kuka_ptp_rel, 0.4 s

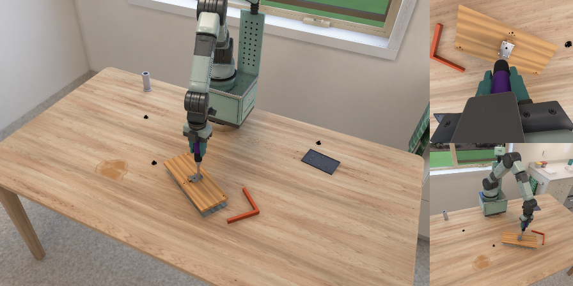R joints -19 35 -3 104 3 40 14, 462 105 210, 0 0 -100, 0 -100 0, 31. Camera 1369 608 1160, -68 -32 -66, -44 90 1

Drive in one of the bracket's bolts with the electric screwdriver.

GRIP(0.0)
